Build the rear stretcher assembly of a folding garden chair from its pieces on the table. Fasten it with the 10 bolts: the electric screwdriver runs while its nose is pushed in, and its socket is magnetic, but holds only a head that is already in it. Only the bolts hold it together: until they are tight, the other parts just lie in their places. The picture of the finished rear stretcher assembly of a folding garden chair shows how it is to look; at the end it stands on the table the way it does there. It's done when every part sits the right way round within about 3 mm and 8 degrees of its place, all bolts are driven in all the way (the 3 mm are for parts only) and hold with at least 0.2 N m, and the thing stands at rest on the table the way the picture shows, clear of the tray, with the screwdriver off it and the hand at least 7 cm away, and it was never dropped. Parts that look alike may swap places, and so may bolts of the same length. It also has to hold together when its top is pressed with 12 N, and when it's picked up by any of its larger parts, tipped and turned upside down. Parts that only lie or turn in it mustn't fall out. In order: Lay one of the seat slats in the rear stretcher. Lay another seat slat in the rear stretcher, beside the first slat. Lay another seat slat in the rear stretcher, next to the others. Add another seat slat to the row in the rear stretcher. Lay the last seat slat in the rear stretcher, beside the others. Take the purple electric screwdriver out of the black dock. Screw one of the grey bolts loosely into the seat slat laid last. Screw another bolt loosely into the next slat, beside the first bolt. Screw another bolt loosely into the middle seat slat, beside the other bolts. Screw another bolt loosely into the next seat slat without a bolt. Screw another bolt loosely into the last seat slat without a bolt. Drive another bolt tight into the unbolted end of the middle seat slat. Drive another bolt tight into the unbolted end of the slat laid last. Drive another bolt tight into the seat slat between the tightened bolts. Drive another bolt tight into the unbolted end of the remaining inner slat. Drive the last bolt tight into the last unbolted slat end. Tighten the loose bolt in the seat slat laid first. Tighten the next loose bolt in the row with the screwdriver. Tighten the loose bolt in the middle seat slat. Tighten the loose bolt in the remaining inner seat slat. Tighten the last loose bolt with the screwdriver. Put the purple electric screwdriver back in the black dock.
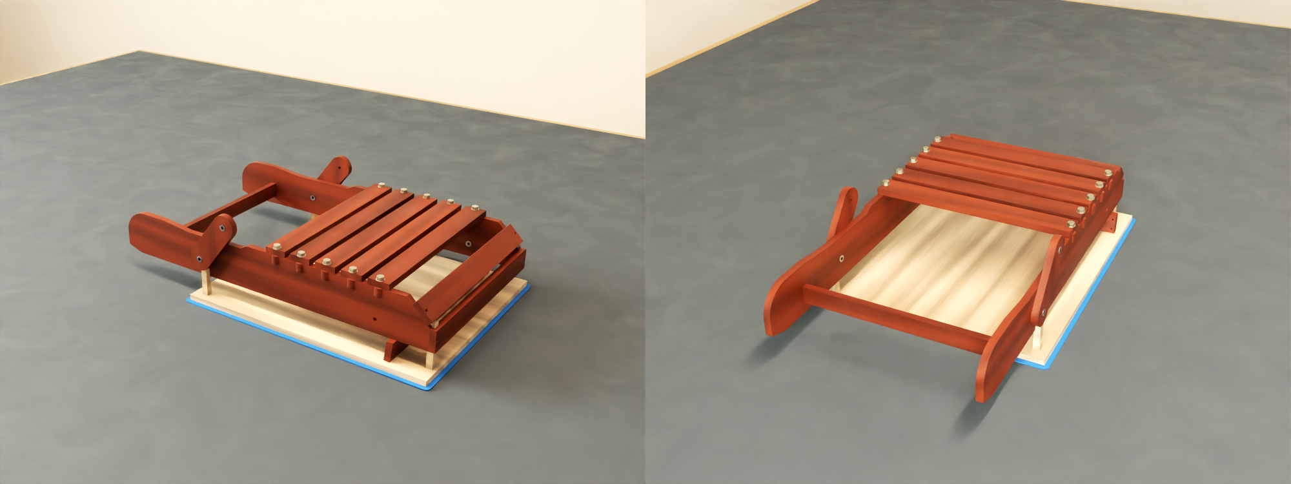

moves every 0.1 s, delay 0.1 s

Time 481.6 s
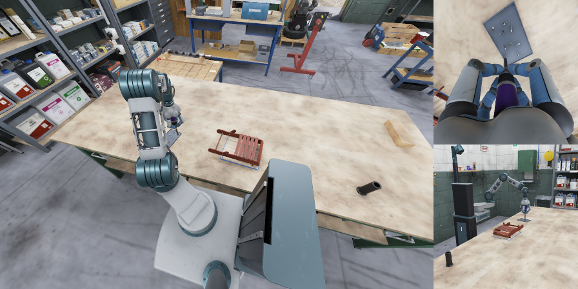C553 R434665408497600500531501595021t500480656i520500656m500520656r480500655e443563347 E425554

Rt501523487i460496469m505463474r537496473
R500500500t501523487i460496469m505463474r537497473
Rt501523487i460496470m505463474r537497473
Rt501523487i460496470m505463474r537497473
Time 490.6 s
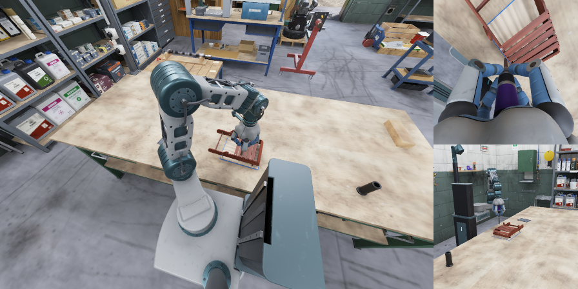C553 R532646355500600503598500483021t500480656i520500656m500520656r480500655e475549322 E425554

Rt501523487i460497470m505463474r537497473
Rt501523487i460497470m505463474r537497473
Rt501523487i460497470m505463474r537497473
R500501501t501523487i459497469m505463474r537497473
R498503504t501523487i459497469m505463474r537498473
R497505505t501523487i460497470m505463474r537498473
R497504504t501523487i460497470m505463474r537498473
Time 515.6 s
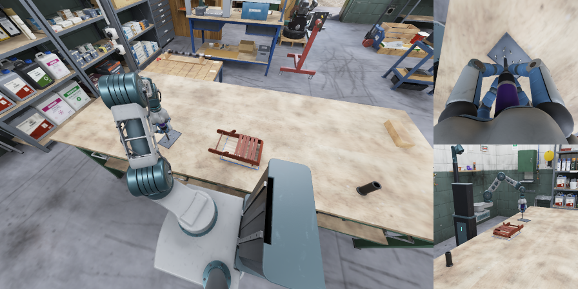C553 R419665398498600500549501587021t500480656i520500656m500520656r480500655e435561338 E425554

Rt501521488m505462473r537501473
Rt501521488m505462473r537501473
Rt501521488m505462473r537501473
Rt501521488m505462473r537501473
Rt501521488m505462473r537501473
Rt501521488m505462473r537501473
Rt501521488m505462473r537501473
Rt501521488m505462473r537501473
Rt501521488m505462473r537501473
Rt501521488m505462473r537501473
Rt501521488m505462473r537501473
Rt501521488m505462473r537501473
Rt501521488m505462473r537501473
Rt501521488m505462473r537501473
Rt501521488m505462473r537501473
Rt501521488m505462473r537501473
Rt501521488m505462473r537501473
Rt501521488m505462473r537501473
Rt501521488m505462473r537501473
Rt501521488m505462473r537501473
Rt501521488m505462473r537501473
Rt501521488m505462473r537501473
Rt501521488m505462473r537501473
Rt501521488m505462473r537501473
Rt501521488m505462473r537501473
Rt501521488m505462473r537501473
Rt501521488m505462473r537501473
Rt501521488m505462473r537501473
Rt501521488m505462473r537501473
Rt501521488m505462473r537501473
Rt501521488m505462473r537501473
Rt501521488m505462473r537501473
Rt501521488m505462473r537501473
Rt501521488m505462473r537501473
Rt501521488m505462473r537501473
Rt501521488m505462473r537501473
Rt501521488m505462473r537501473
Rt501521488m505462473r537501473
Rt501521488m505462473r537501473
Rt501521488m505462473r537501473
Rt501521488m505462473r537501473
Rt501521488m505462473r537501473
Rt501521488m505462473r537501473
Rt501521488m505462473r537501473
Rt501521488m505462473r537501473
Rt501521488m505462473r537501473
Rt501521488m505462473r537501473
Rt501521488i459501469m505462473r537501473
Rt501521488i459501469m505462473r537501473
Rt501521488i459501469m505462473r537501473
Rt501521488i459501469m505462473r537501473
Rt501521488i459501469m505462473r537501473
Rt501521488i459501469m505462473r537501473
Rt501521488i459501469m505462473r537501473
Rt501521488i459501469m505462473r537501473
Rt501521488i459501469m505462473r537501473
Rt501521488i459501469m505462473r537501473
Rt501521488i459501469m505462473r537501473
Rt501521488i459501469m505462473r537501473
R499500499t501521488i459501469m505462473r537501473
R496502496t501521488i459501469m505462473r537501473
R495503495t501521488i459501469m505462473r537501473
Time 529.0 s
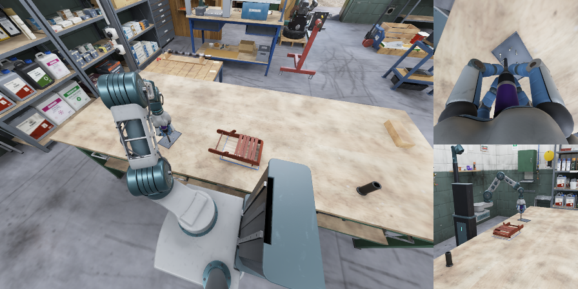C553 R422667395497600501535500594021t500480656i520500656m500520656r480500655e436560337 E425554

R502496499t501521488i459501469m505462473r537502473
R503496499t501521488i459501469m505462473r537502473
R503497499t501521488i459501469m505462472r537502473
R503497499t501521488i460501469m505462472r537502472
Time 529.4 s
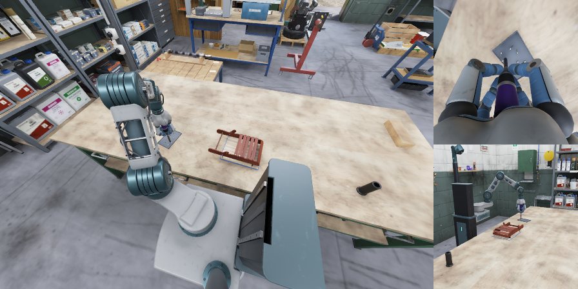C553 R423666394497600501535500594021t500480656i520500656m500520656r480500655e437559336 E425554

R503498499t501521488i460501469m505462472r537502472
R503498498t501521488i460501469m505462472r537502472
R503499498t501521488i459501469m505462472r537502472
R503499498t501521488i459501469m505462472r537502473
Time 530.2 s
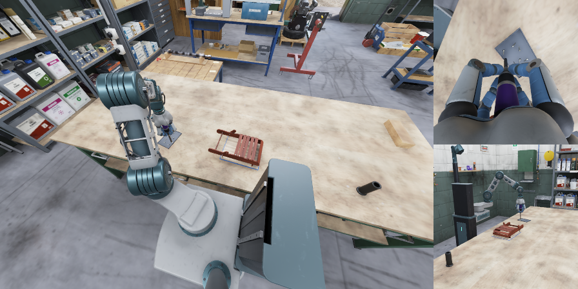C553 R425665393497600501535500594021t500480656i520500656m500520656r480500655e437558335 E425554

R500498500t501521488i459502469m505462473r537502473
R500497500t501521488i459502469m505462472r537502472
R501496501t501521488i459502469m505462472r537502472
R502496502t501521488i459502469m505462472r537502472
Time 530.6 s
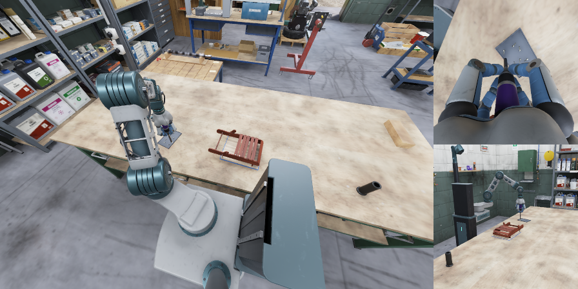C553 R425665393497600501535500594021t500480656i520500656m500520656r480500655e438558334 E425554

R504496503t501521488i459502469m505462472r537502472
R505497503t501521488i459502469m505462472r537502472
R505498502t501521488i459502469m505462472r537502472
R504498501t501521488i459502469m505462472r537502472
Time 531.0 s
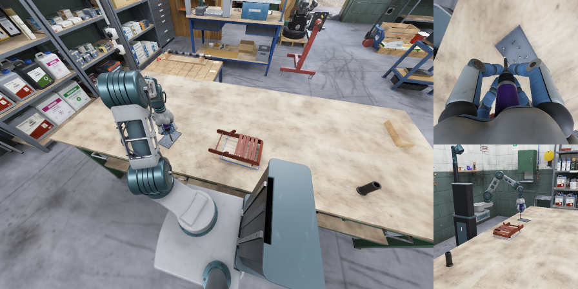C553 R427663394497600501535500594021t500480656i520500656m500520656r480500655e438558335 E425554

Rt501521488i459502469m505462472r537502472
Rt501521488i459502469m505462472r537502472
Rt501521488i459502469m505462472r537502472
Rt501521488i459502469m505462472r537502472
Rt501521488i459502469m505462472r537502472
Rt501521488i459502469m505462472r537502472
Rt501521488i459502469m505462472r537502472
Rt501521488i459502469m505462472r537502472
Rt501521488i459502469m505462472r537502472
Rt501521488i459502469m505462472r537502472
Rt501521488i459502469m505462472r537502472
Rt501521488i459502469m505462472r537502472
Rt501521488i459502469m505462472r537502472
Rt501521488i459502469m505462472r537502472
Rt501521488i459502469m505462472r537502472
Rt501521488i459502469m505462472r537502472
Rt501521488i459502469m505462472r537502472
Rt501521488i459502469m505462472r537502472
Rt501521488i459502469m505462472r537502472
Rt501521488i459502469m505462472r537502472
Rt501521488i459502469m505462472r537502472
Rt501521488i459502469m505462472r537502472
Rt501521488i459502469m505462472r537502472
Rt501521488i459502469m505462472r537502472
Rt501521488i459502469m505462472r537502472
Rt501521488i459502469m505462472r537502472
Rt501521488i459502469m505462472r537502472
Rt501521488i459502469m505462472r537502472
Rt501521488i459502469m505462472r537502472
Rt501521488i459502469m505462472r537502472
Rt501521488i459502469m505462472r537502472
Rt501521488i459502469m505462472r537502472
Rt501521488i459502469m505462472r537502472
Rt501521488i459502469m505462472r537502472
Rt501521488i459502469m505462472r537502472
Rt501521488i459502469m505462472r537502472
Rt501521488i459502469m505462472r537502472
Rt501521488i459502469m505462472r537502472
Rt501521488i459502469m505462472r537502472
Rt501521488i459502469m505462472r537502472
Rt501521488i459502469m505462472r537502472
Rt501521488i459502469m505462472r537502472
Rt501521488i459502469m505462472r537502472
Rt501521488i459502469m505462472r537502472
Rt501521488i459502469m505462472r537502472
Rt501521488i459502469m504462472r537502472
Rt501521488i459502469m504462472r537503472
Rt501521488i459502469m504462472r537503472
Rt501521488i459502469m504462472r537503472
R500500499t501521488i459502469m504462472r537503472
R498503498t501521488i459502469m504462472r537503472
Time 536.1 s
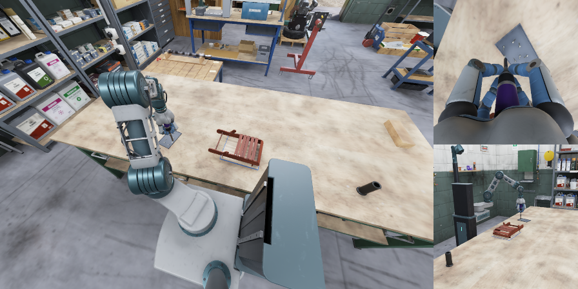C553 R427663394497600501535500594021t500480656i520500656m500520656r480500655e439558335 E425554

R496503497t501521488i459502469m504462472r537503472
R496501497t501521488i459502469m504462472r537503472
R497500498t501521488i459502469m504462472r537503472
R498500499t501521488i459502469m504462472r537503472
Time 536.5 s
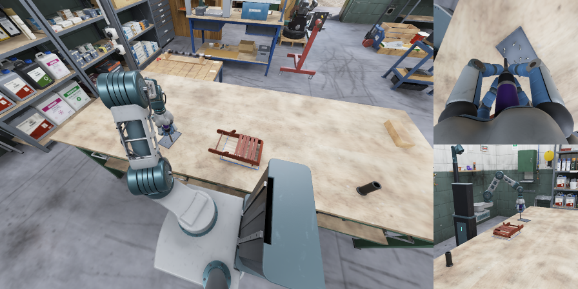C553 R426665393497600501535500594021t500480656i520500656m500520656r480500655e438558335 E425554

Rt501521488i459502469m504462472r537503472
Rt501521488i459502469m504462472r537503472
Rt501521488i459502469m504462472r537503472
Rt501521488i459502469m504462472r537503472
Rt501521488i459502469m504462472r537503472
Rt501521488i459502469m504462472r537503472
Rt501521488i459502469m504462472r537503472
Rt501521488i459502469m504462472r537503472
Rt501521488i459502469m504462472r537503472
R501499499t501521488i459502469m504461472r537503472
Rt501521488i459502469m504461472r537503472
R501498500t501521488i459502469m504462472r537503472
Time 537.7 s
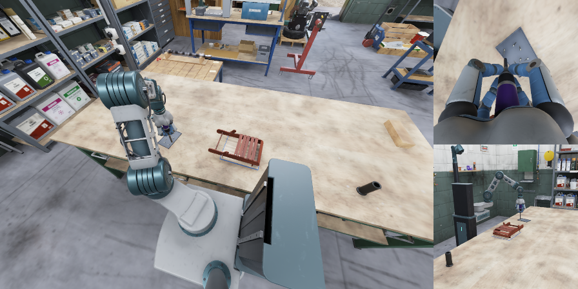C553 R426665393497600501535500594021t500480656i520500656m500520656r480500655e438558334 E425554

Rt501521488i459502469m504462472r537503472
Rt501521488i459502469m504462472r537503472
Rt501521488i459502469m504462472r537503472
Rt501521488i459502469m504462472r537503472
Rt501521488i459502469m504462472r537503472
Rt501521488i459502469m504462472r537503472
Rt501521488i459502469m504462472r537503472
Rt501521488i459502469m504462472r537503472
Rt501521488i459502469m504462472r537503472
Rt501521488i459502469m504461472r537503472
Rt501521488i459502469m504461472r537503472
Rt501521488i459502469m504462472r537503472
Rt501521488i459502469m504462472r537503472
Rt501521488i459502469m504462472r537503472
Rt501521488i459502469m504461472r537503472
Rt501521488i459502469m504461472r537503472
Rt501521488i459502469m504461472r537503472
Rt501521488i459502469m504461472r537503472
Rt501521488i459502469m504461472r537503472
Rt501521488i459502469m504461472r537503472
Rt501521488i459502469m504461472r537503472
Rt501521488i459502469m504461472r537503472
Rt501521488i459502469m504461472r537503472
Rt501521488i459502469m504461472r537503472
Rt501521488i459502469m504461472r537503472
Rt501521488i459502469m504461472r537503472
Rt501521488i459502469m504461472r537503472
Rt501521488i459502469m504461472r537503472
Rt501521488i459502469m504461472r537503472
Rt501521488i459502469m504461472r537503472
Rt501521488i459502469m504461472r537503472
Rt501521488i459502469m504461472r537503472
Rt501521488i459502469m504461472r537503472
Rt501521488i459502469m504461472r537503472
Rt501521488i459502469m504461472r537503472
Rt501521488i459502469m504461472r537503472
Rt501521488i459502469m504461472r537503472
Rt501521488i459502469m504461472r537503472
Rt501521488i459502469m504461472r537503472
Rt501521488i459502469m504461472r537503472
Rt501521488i459502469m504461472r537503472
Rt501520488i459502469m504461472r537503472
Rt501520488i459502469m504461472r537503472
Rt501521488i459502469m504461472r537503472
Rt501520489i459502469m504461472r537503472
Rt501520489i459502469m504461472r537503472
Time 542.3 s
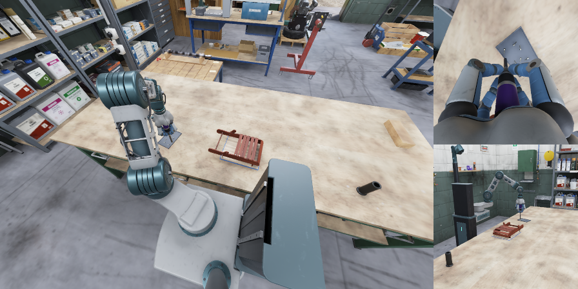C553 R426665393497600501535500594021t500480656i520500656m500520656r480500655e438558334 E425554

Rt501520489i459502469m504461472r537503472
Rt501520489i459502469m504461472r537503472
Rt501520489i459502469m504461472r537503472
Rt501520489i459502469m504461472r537503472
Rt501520489i459502469m504461472r537503472
Rt501520489i459502469m504461472r537503472
Rt501520489i459502469m504461472r537503472
Rt501520489i459502469m504461472r537503472
Rt501520489i459502469m504461472r537503472
Rt501520489i459503469m504461472r537503472
Rt501520489i459503469m504461472r537503472
Rt501520489i459503469m504461472r537503472
Rt501520489i459503469m504461472r537503472
Rt501520489i459503469m504461472r537503472
Rt501520489i459503469m504461472r537503472
R500499499t501520489i459503469m504461472r537503472
Rt501520489i459503469m504461472r537503472
Rt501520489i459503469m504461472r537503472
Rt501520489i459503469m504461472r537503472
Rt501520489i459503469m504461472r537503472
Rt501520489i459503469m504461472r537503472
Rt501520489i459503469m504461472r537503472
Rt501520489i459503469m504461472r537503472
Rt501520489i459503469m504461472r537503472
Rt501520489i459503469m504461472r537503472
Rt501520489i459503469m504461472r537503472
R499499500t501520489i459503469m504461472r537503472
Rt501520489i459503469m504461472r537503472
Rt501520489i459503469m504461472r537503472
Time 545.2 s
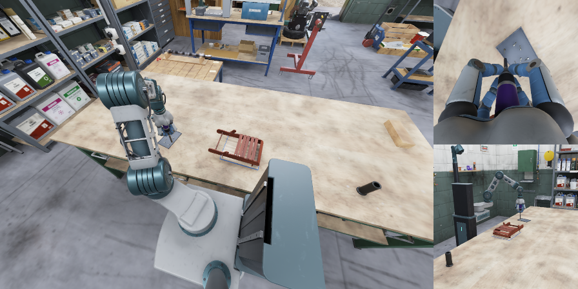C553 R426665393497600501535500594021t500480656i520500656m500520656r480500655e438558334 E425554

Rt501520489i459503469m504461472r537503472
Rt501520489i459503469m504461472r537503472
Rt501520489i459503469m504461472r537503472
Rt501520489i459503469m504461472r537503472
Rt501520489i459503469m504461472r537503472
Rt501520489i459503469m504461472r537503472
R501499500t501520489i459503469m504461472r537503472
Rt501520489i459503469m504461472r537503472
Rt501520489i459503469m504461472r537503472
Rt501520489i459503469m504461472r537503472
Rt501520489i459503469m504461472r537503472
Rt501520489i459503469m504461472r537503472
Rt501520489i459503469m504461472r537503472
Rt501520489i459503469m504461472r537503472
Rt501520489i459503469m504461472r537503472
Rt501520489i459503469m504461472r537503472
Rt501520489i459503469m504461472r537503472
Rt501520489i459503469m504461472r537503472
Rt501520489i459503469m504461472r537503472
Rt501520489i459503469m504461472r537503472
Rt501520489i459503469m504461472r537503472
Rt501520489i459503469m504461472r537503472
Rt501520489i459503469m504461472r537503472
Rt501520489i459503469m504461472r537503472
Rt501520489i459503469m504461472r537503472
Rt501520489i459503469m504461472r537503472
Rt501520489i459503469m504461472r537503472
R500501501t501520489i459503469m504461472r537503472
R500504501500498500500t501520489i459503469m504461472r537503472
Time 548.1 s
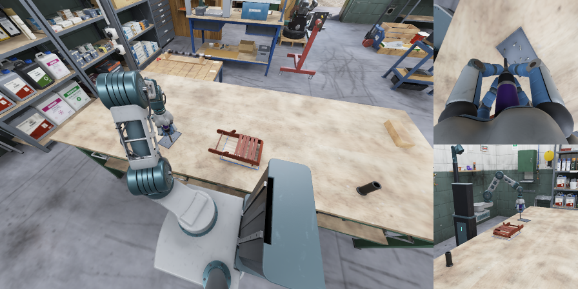C553 R426665393497600501535500594021t500480656i520500656m500520656r480500655e438558334 E425554

R500503501500482500500t501520489i459503469m504461472r537503472
R500500500500462500500t501520489i460503469m504461472r537503472
R500500500499451500500t501520489i460503469m504461472r537503472
R500500500499451500500t501520489i459503469m504461472r537503472
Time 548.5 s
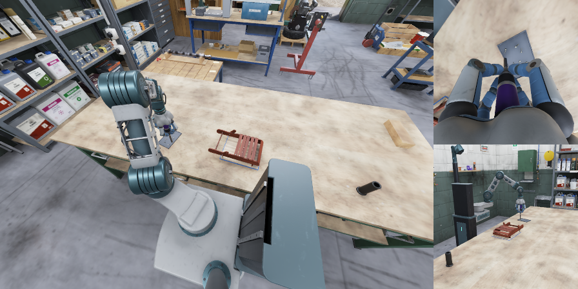C553 R426665393497600500508500600021t500480656i520500656m500520656r480500655e438558336 E425554

R500500500500483500500t501520489i459503469m504461472r537503472
R500500499500524500500t501520489i459503469m504461472r537503472
R500500499500546500500t501520489i459503469m504461472r537503472
R500500500500550500500t501520489i459503469m504461472r537503472
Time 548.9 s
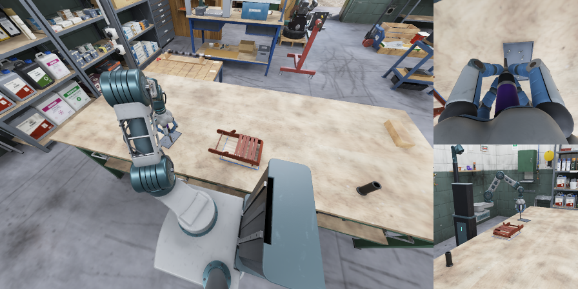C553 R426665393497600499485501599021t500480656i520500656m500520656r480500655e439558337 E425554

R500500500500534500500t501520489i459503469m504461472r537503472
R500500499500514500500t501520489i459503469m504461472r537503472
Rt501520489i459503469m504461472r537503472
Rt501520489i459503469m504461472r537503472
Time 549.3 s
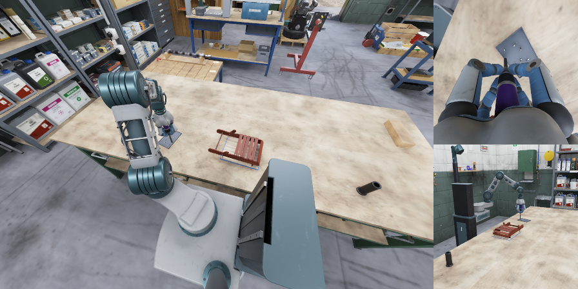C553 R426666393497600500534501594021t500480656i520500656m500520656r480500655e438558336 E425554

Rt501520489i459503469m504461472r537503472
Rt501520489i459503469m504461472r537503472
Rt501520489i459503469m504461472r537503472
Rt501520489i459503469m504461472r537503472
Rt501520489i459503469m504461472r537503472
Rt501520489i459503469m504461472r537503472
R500499500t501520489i459503469m504461472r537503472
R500496500t501520489i459503469m504461472r537503472
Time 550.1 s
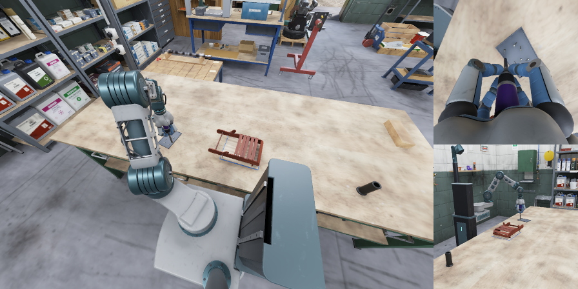C553 R426666393497600500534501594021t500480656i520500656m500520656r480500655e438558335 E425554

R499492500t501520489i459503469m504461472r537503472
R499486500501501500500t501520489i459503469m504461472r537503472
R500480500501502500500t501520489i459503469m504461472r537503472
R501474499500504499500t501520489i459503469m504461472r537503472
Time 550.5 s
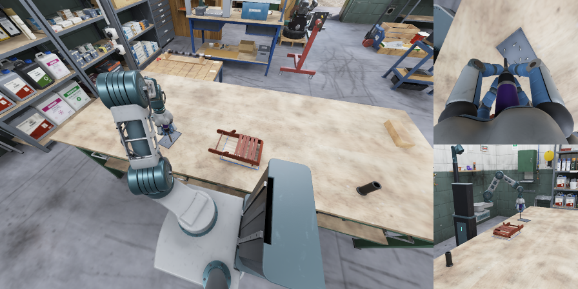C553 R426663393497600501535501594021t500480656i520500656m500520656r480500655e438557334 E425554

R502469500500506500500t501520489i459503468m504461472r537503472
R504467499500508500500t501520489i459503468m504461472r537503472
R509467497500509500500t501520489i459503469m504461472r537503472
R515472495499509500500t501520489i459503469m504461472r537503472
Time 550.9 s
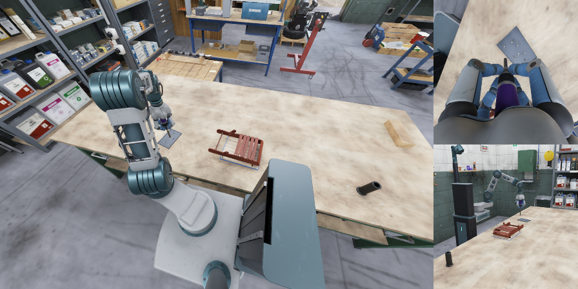C553 R427650393497600501542500591021t500480656i520500656m500520656r480500655e439554328 E425554

R520479493499510500500t501520489i459503469m504461472r537503472
R527486490500511500500t501520490i459503469m504461472r537503472
R533491488500512500500t501520490i459503469m504461472r537503472
R539496487500512500500t501520489i459503468m504461472r537503472
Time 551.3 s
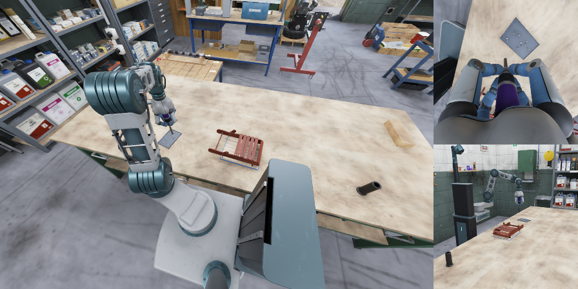C553 R435641389497600501555500583021t500480656i520500656m500520656r480500655e443551321 E425554

R544499486499513500500t501520489i459503468m504461472r537503472
R547499484499513499500t501520489i459503468m504461472r537503472
R550497484500514499500t501520489i459503469m504461472r537503472
R550498484500514500500t501520489i459503469m504461472r537503472
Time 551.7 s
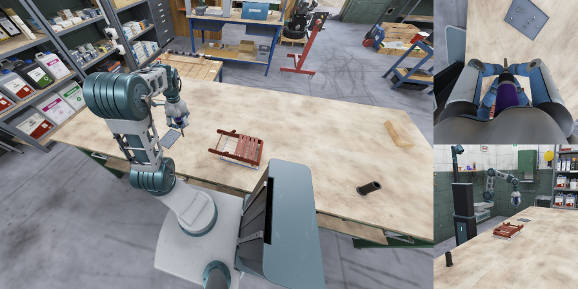C553 R453640383498600502570500571021t500480656i520500656m500520656r480500655e447549315 E425554

R550499484499514500500t501520489i459503469m504461472r537503472
R549500484499514499500t501520489i459503468m504461472r537503472
R549500483500514499500t501520489i459503468m504461472r537503472
R548500483500514500500t501520489i459503468m504461472r537503472
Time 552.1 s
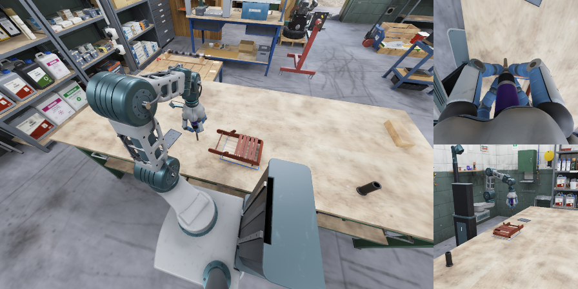C553 R474640376498600502584501555020t500480656i520500656m500520656r480500655e451548312 E425554

R548500483500514500500t501520489i459503469m504462472r537503472
R547499484499513499500t501520489i459503469m504462472r537503472
R547498485499513499500t501520489i459503469m504462472r537503472
R547498485500513500500t501520489i459503468m504462472r537503472
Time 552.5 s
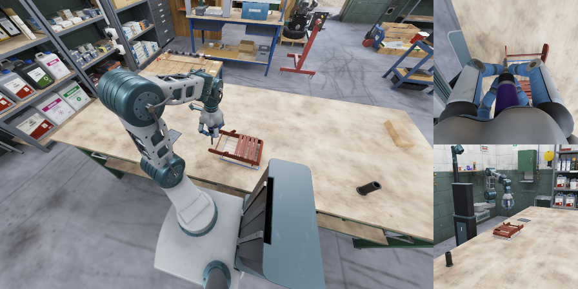C553 R495640368498600503593501537020t500480656i520500656m500520656r480500655e456548314 E425554

R548499485500512500500t501520489i459503468m504462472r537503472
R548499484500511499500t501520488i459503468m504462472r537503471
R547500485500511499500t501520489i459503469m504462472r537503472
R543500486500510500500t501520489i459503469m504462472r537503472
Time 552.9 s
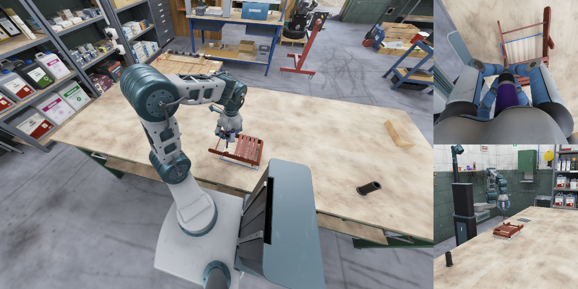C553 R515640362499600503598501519020t500480656i520500656m500520656r480500655e464548318 E425554

R538501487499509500500t501520489i459503469m504462472r537503472
R532503489500508499500t501520489i459503468m504462472r537503471
R526504490500507499500t501520489i459503468m504461472r537503471
R519507492500505499500t501520489i459503469m504462472r537503472
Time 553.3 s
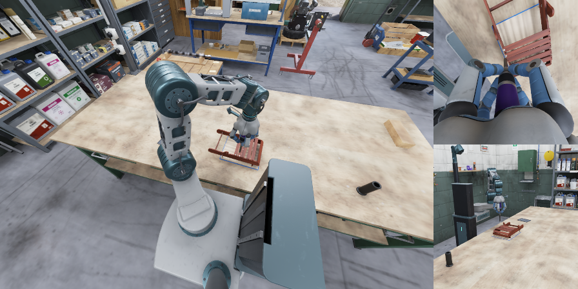C553 R532641356499600503600501506020t500480656i520500656m500520656r480500655e474549322 E425554

R513510495500504500500t501520489i459503469m504462472r537503472
R506511497t501520489i459503469m504462472r537503472
R502509498t501520489i459503468m504462472r537503471
R500505499t501520489i459503468m504462472r537503471
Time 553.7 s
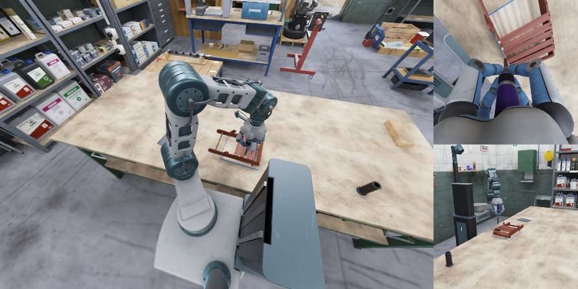C553 R538645353499600503600501499020t500480656i520500656m500520656r480500655e480549323 E425554

Rt501520489i459503469m504462472r537503472
Rt501520489i459503469m504462472r537503472
Rt501520489i459503469m504462472r537503472
Rt501520489i459503468m504462472r537503471
